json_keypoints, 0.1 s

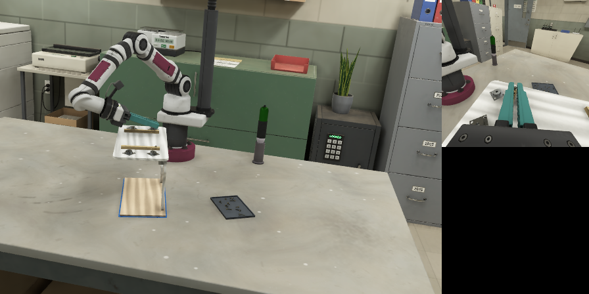R 336 20 221, -47 81 -34, 86 50 0, 6. Camera 1778 473 669, -94 -15 -32, -19 98 9
{"arm": {"points": [393.0, -77.9, 261.3, 324.7, 13.0, 220.7, 347.2, 26.1, 220.5]}}

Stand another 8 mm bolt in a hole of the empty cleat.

{"arm": {"points": [393.1, -79.1, 259.2, 327.7, 13.2, 217.7, 345.1, 23.3, 217.7]}}
